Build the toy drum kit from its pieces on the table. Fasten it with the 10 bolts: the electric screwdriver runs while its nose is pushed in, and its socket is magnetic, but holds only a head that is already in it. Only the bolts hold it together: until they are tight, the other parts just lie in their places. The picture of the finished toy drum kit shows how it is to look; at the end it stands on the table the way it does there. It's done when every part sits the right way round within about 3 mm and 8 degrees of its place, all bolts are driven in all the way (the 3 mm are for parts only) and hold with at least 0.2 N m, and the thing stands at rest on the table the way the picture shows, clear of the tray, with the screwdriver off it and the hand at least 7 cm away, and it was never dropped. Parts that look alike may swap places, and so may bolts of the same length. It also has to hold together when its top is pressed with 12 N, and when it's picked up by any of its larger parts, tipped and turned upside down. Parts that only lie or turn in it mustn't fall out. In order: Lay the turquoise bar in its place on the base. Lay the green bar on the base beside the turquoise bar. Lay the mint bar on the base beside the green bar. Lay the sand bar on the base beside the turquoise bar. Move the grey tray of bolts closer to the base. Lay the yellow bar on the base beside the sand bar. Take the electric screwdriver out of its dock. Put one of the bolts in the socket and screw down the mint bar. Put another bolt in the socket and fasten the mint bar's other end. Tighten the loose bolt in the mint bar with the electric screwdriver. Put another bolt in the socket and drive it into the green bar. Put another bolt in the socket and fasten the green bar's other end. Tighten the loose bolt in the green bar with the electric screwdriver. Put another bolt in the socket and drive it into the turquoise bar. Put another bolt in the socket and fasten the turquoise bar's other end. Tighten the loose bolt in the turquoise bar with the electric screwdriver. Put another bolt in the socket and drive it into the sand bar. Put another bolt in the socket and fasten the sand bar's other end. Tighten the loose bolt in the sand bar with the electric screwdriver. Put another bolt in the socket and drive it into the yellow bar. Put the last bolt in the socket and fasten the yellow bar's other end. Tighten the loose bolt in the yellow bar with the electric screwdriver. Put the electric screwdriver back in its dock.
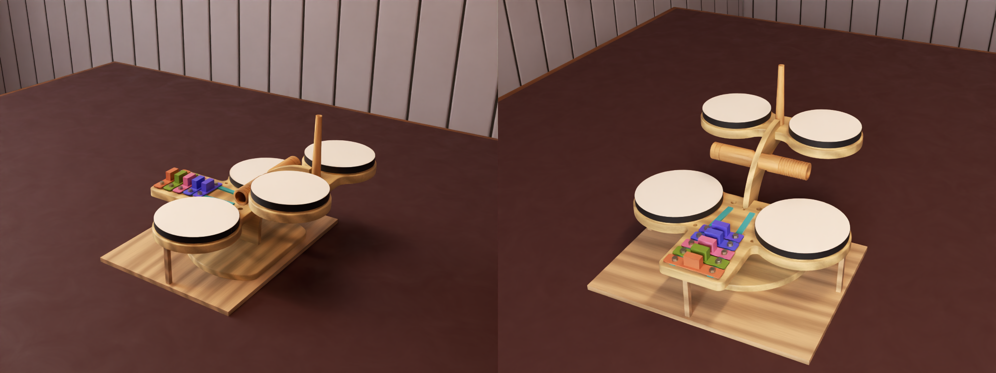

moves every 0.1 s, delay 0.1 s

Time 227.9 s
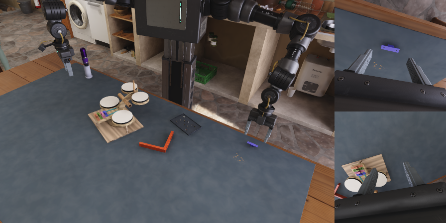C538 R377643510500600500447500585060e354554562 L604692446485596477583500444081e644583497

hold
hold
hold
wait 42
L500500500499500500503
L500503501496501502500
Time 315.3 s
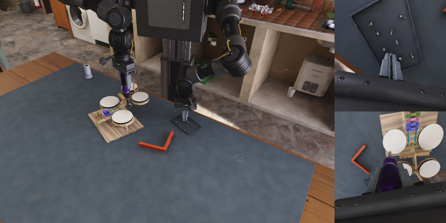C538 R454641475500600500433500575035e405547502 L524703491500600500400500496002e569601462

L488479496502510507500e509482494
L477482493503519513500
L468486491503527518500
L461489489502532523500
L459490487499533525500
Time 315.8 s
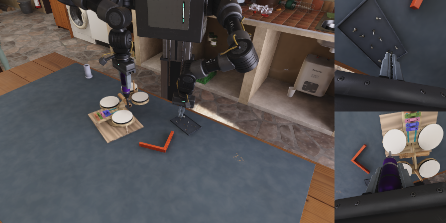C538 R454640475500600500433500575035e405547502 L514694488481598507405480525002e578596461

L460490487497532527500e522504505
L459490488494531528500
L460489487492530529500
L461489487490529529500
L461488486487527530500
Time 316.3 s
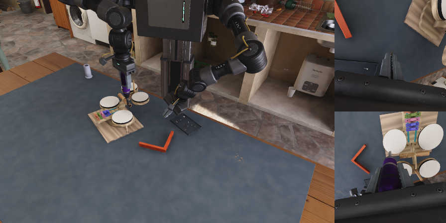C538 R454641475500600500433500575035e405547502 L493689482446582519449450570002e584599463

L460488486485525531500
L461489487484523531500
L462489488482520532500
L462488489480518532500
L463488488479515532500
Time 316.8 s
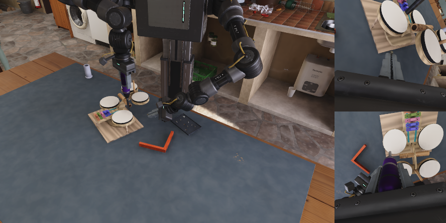C538 R454640475500600500433500575035e405547502 L476683476422556528503459591002e581607465

L465488489481512529500
L469492492484509524500
L473495496489505517500
L476499501494502510500
L479502504497501505500
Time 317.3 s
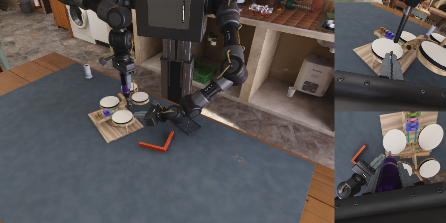C538 R454641475500600500433500575035e405547502 L458679471409525533533497594002e568619471

L482502505
L488503504
L494501502
L499500501500499500500
hold
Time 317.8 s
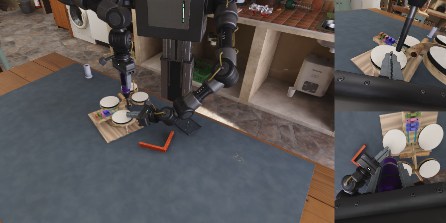C538 R454641475500600500433500575035e405547502 L451680473409523533534500594002e563621472

L501500500
hold
hold
hold
hold
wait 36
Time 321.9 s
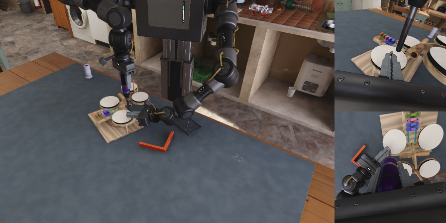C538 R454641475500600500433500575035e405547502 L451679472408523533533500594002e563621472

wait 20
R499500499
R497502497
R495503495
R495502495
R497502497
R499502499
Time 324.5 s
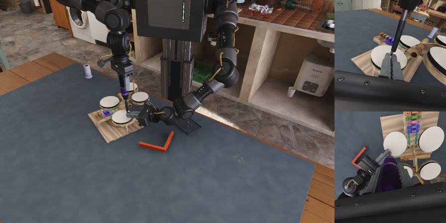C538 R452642473500600500433500575035e404549502 L451680472408523533533500594002e563621472

R500501500
R500500500
R500500501500495500500
R500500501500485500500
R500500501499477500500
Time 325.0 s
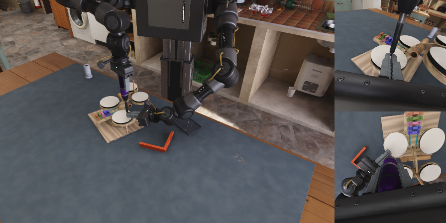C538 R452643473500600500427500568035e404549502 L451680472408523533533500594002e563622472

R500499501500474500500
R500499501500474500500
R500500500500474500500e502493501
R500500500500474500500
R500500500500474500500
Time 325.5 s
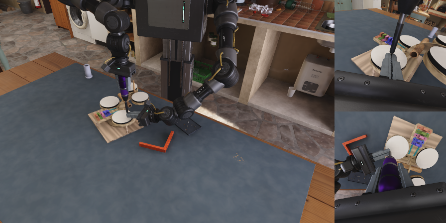C538 R452643473500600500404500529035e405546502 L451680472408523532533500594002e563622472

R500499501499474500500
R500499501499474500500
R500499500500474500500
R500500500500475500500
R500500500500474500500
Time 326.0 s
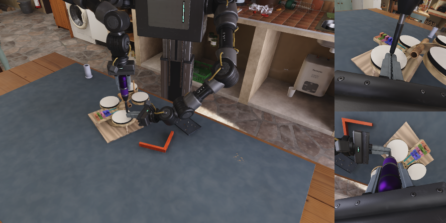C538 R452643473500600500401500488035e406545502 L451680472408523532533500594002e563621472

R500499500500474500500e502494501
R500499500500474500500
R500499500500475499500
R500499500500480499500
R500498500500489499500
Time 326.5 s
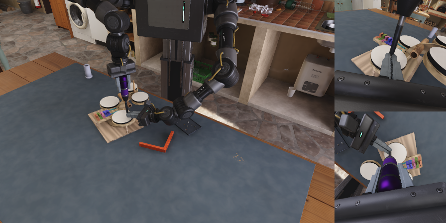C538 R451644473500600500417500444035e407543502 L451679472408523533533500594002e563621472

hold
hold
hold
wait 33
L500500501500500500507
hold
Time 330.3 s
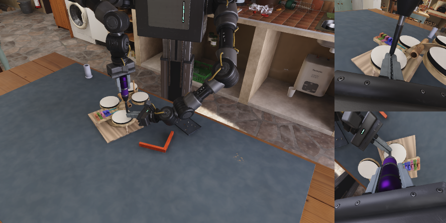C538 R451644473500600500419500442035e407543502 L451679472408523533533500594006e563622472

hold
R500499501
R500498501
R500493501
R498489501
R491489502e495490506
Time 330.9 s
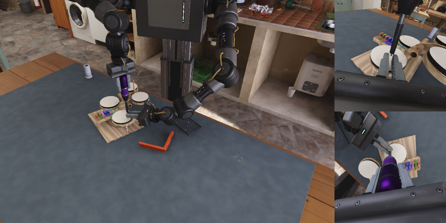C538 R451643473501600500419501442035e406542503 L451680473408523533533500594008e563622472

R484493503 L500500500
R475497506 L499502500
R468501508 L499504501
R464501508 L499504501
R464500507 L500504501
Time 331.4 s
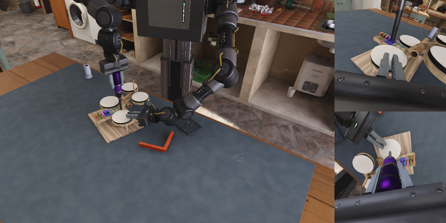C538 R440641475501600500419501442035e396540509 L451680473408523533533500594008e562622473

R464500508 L500504500
R464501508500500501500e477499517 L501504501
R466502507 L501503501
R469504507e477507516 L500502501
R474506507 L500501500
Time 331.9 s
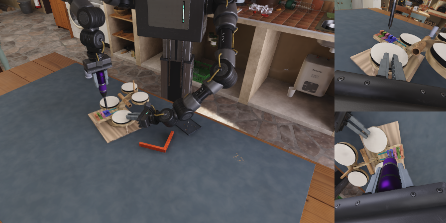C538 R422642479500600500419500442035e384541517 L451682473408523533533500594008e562624473

R476508506
R478508505
R479508505
R481507505e485511511
R484506504
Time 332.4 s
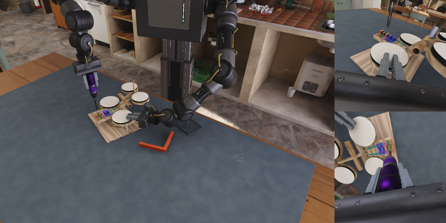C538 R411646482500600500419500442035e376546523 L451682473408523533533500594008e562624473

R491503503
hold
hold
R501499500
hold
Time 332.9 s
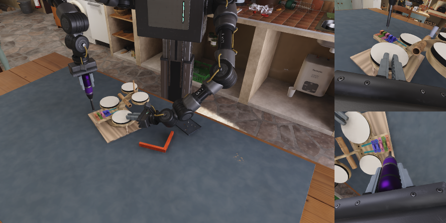C538 R407648483500600500419500442035e374547524 L451682473408522533533500594008e562624473

hold
hold
hold
hold
hold
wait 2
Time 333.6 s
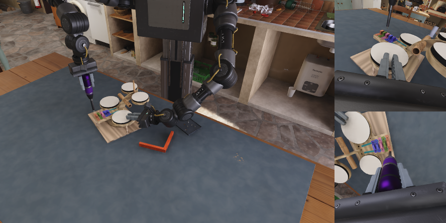C538 R407648483500600500419500442035e374548524 L451682473408523533533500594008e562624473

hold
hold
hold
hold
hold
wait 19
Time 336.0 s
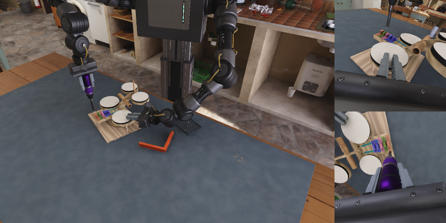C538 R407648483500600500419500442035e374548524 L451682473408523533533500594008e562624473

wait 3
R502500498
R504503495 L500501500
R505506493 L500502500
R504507495
R502505498
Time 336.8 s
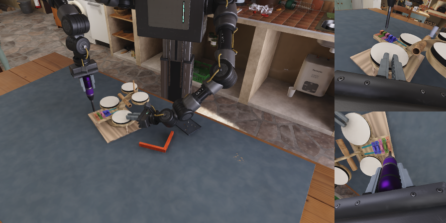C538 R409650481500600500419500442035e376549522 L451682473408522533533500594008e561624474

R500504500
R500503500
R500502500
hold
R500500500
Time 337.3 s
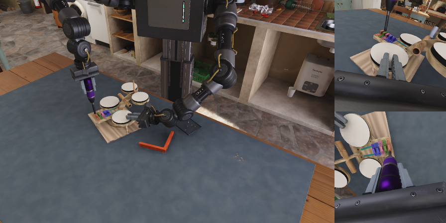C538 R409652481500600500419500442035e376550521 L451682473408522533533500594008e561624474

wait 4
L500502500
hold
R500499500
R499498500
R499498501
hold
hold
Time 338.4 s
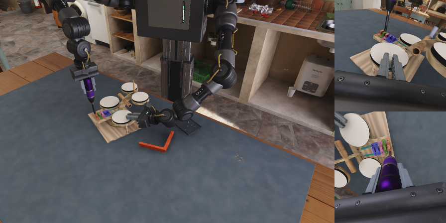C538 R408652481500600500419500442035e376550522 L451682473408522533533500594008e561624474

hold
R500500499
hold
R500500500
hold
hold
hold
R500499500
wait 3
R500500500
R500501500
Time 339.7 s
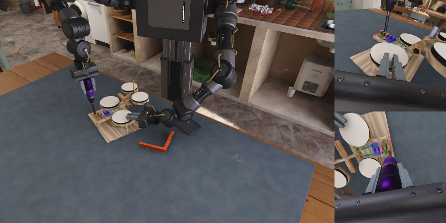C538 R408652481500600500419500442035e375551522 L451682473408522533533500594008e561624474

R500502500
hold
R500500500
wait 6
R500501500
R500502499
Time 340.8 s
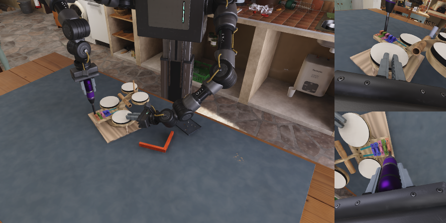C538 R408653481500600500419500442035e375551521 L451682473408522533533500594008e561624474

R500503499
R500504500
R500504500
hold
hold
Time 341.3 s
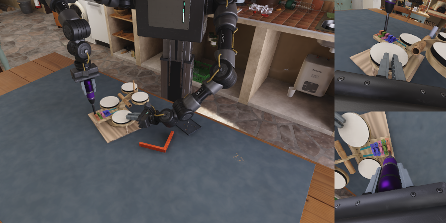C538 R408654481500600500419500442035e376552521 L451682473408522533533500594008e561624474

hold
hold
hold
hold
hold
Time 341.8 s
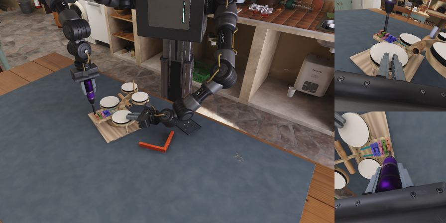C538 R408654481500600500419500442035e376552521 L451682473408522533533500594008e561624474

hold
hold
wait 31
R500501500
R500498500
R500495500
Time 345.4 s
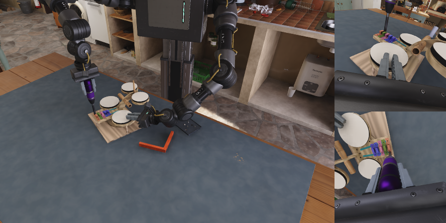C538 R408653481500600500419500442035e376552521 L451682473408522533534500594008e561624474

R500492500
R500485500
R501480500
R505481499500503500500 L504498499
R511486498500510500500 L510492497499500499500
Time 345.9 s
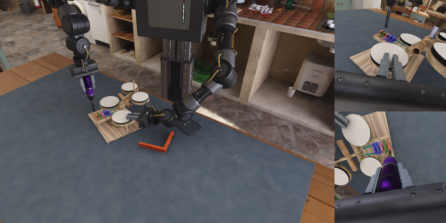C538 R409647481500600500418500443035e376548523 L451682473408522533533500594008e562624473

R518492497500516500500 L519488496496501497500
R521494496500519500500 L529488497492502494500
R523493496500520500500 L537495502485504490500e526459479
R523492497500521500500 L544505507479506485500
R522492497499521500500 L550512510475509481500
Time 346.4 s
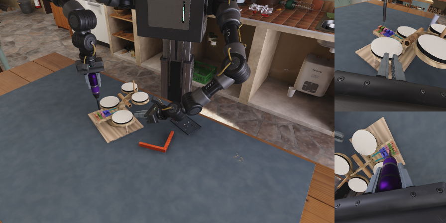C538 R419643479500600500404500472035e380547518 L466679473414541530538513591008e574608465

R521493498500521500500 L554514511474512479500e520456486
R522493498500521500500 L554513510474514479500
R524494498500521500500 L554512509475515478500e512468493
R523494498500520500500 L554512508477516478500e508475496
R522494498500520500500 L554511510479518477500e502479496
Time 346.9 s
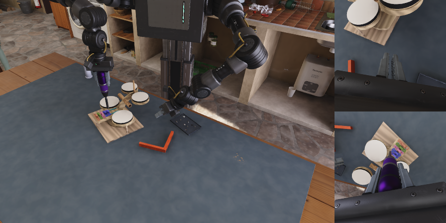C538 R430641477500600500400500508035e387546513 L493686478442579520565531569008e582590460

R522493497500521500500 L553511510481519476500e494482496
R523493498500521500500 L552511510482520475500e485486496
R523492497500521500500 L552511508484520475500e481491497
R522493498500521500500 L552510508486520475500e478498497
R523493497500521500500 L544511507490518479500e481508499
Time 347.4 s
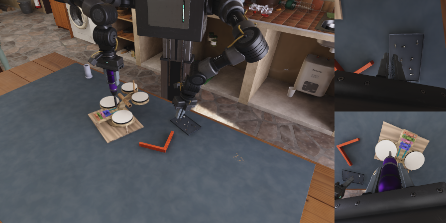C538 R441638476500600500410500544035e395545508 L520691482484598506593514534008e577584459

R523492497499521500500e517495492 L531514504493513484500e484514501
R522492497499520500500e520488493 L517518503496507490500
R521494498500519500500e519488494 L507520502498503495500
R517499499500516500500 L502517502
R511503499500511500500
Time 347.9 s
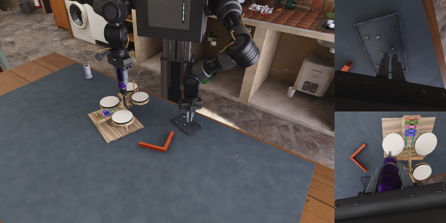C538 R452635475500600500430500571035e403542504 L529700483499600500598501522008e572591459

R505509499
R502513499500502500500
R500511500
hold
hold
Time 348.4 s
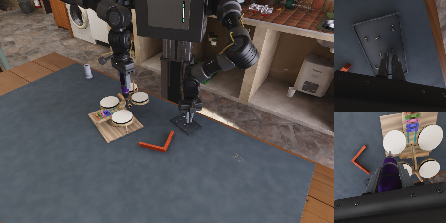C538 R453640474500600500433500575035e405546502 L529700483500600500598500522008e571592460

hold
hold
hold
R500499500
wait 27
L501504501
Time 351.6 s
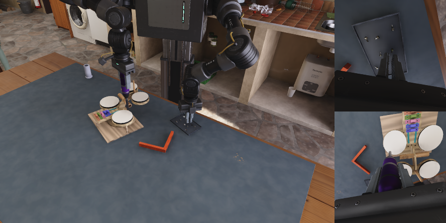C538 R453640474500600500433500575035e405546502 L529700484500600500598500522008e571592460

L501508502
L501510502
L501509500
hold
L501502500
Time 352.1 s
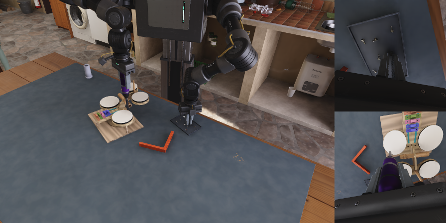C538 R453640474500600500433500575035e405546502 L529704484499600500598501522008e572595460

L500501500500500500497
hold
hold
hold
hold
hold
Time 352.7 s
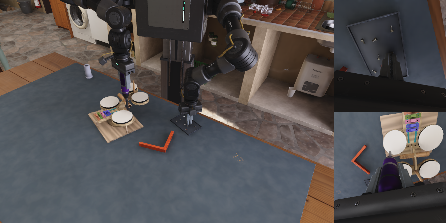C538 R453640474500600500433500575035e405546502 L529704484500600500598500522003e571595460

hold
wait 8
L500498500
L500490500
L496482500501498502500
L486478498503494507500
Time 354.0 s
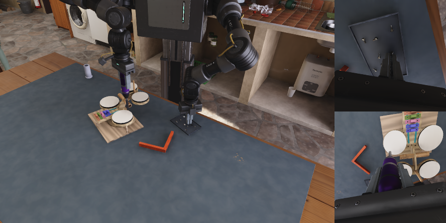C538 R453640474500600500433500575035e405546502 L529700484499600500597501523003e572592460

L474480497506490513500
L462484494509485518500
L454487492512482522500
L451488491514481523500
L451488492516481523500
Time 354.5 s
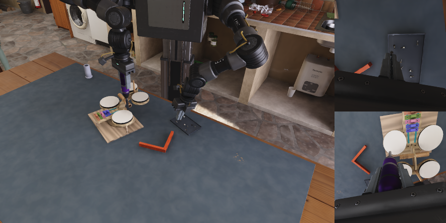C538 R453640474500600500433500575035e405546502 L510692481467594512584523548003e584593461

R500499501 L452489492517482522500
L452489491519483522500
L451488490520484522500e502526510
L452487491521485521500
L451487492523487521500
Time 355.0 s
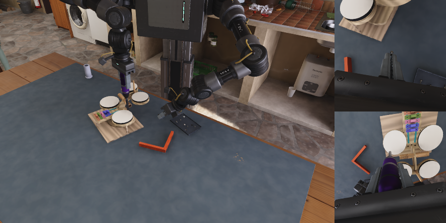C538 R453640474500600500433500575035e405546502 L488687476435572524559528576003e588603465

L453487492524488520500
L453486491525489520500
L456487491524491518500
L461490494520494515500
L466493496515496511500
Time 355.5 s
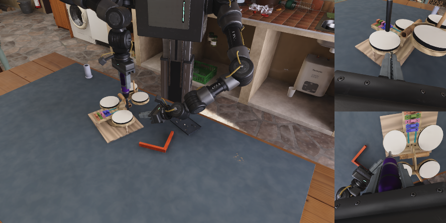C538 R453640474500600500433500575035e405546502 L465680472412535532537508592003e579619471

L472498500509497507500
L476501504505498504500
L481502507
L485502506
L492502503
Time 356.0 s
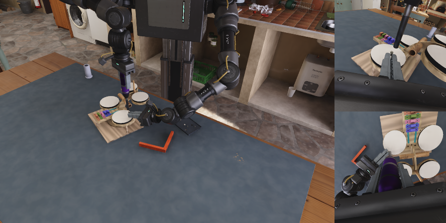C538 R453640474500600500433500575035e405546502 L452679473408523533534500594003e566627476

L497501501
hold
hold
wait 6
R499501499
R497504497
